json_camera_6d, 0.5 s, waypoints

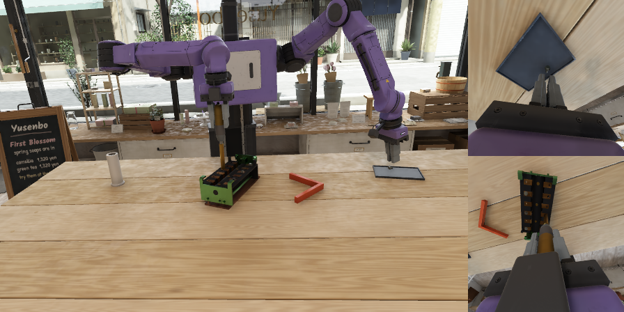R -44 -100 998, 6 94 34, -99 0 17, 30. L 554 7 1126, 27 88 40, -34 -31 89, 8. Base. Camera 475, -6 -94 -35
{"right": {"position": [-0.044, -0.100, 0.998], "rotation": [-0.155, 0.346, -0.925, -0.986, 0.004, 0.167], "gripper": 0.030}, "left": {"position": [0.554, 0.007, 1.126], "rotation": [-0.903, 0.372, -0.213, -0.337, -0.309, 0.890], "gripper": 0.008}, "base": [0.000, 0.000, 0.000]}

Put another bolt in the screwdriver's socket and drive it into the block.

{"right": {"position": [-0.044, -0.095, 0.999], "rotation": [-0.155, 0.349, -0.924, -0.986, 0.006, 0.168], "gripper": 0.000}, "left": {"position": [0.554, 0.007, 1.126], "rotation": [-0.903, 0.372, -0.213, -0.337, -0.309, 0.889], "gripper": 0.009}, "base": [0.000, 0.000, 0.000]}
